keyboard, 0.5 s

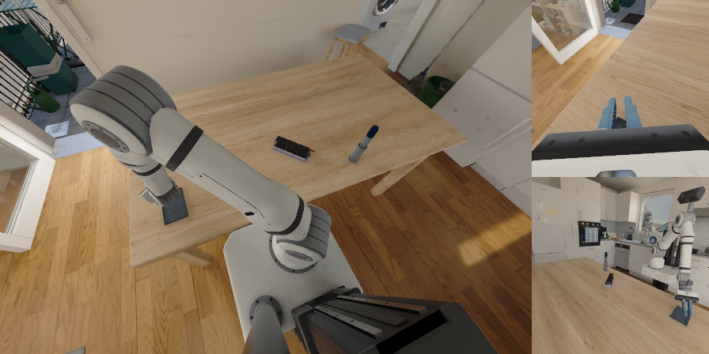R -461 664 354, -63 63 45, 58 1 81, 14. Base. Camera 1504, 0 86 51, 100 0 0

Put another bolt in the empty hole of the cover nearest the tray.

> d13 f24 s9 i2 e1 j2
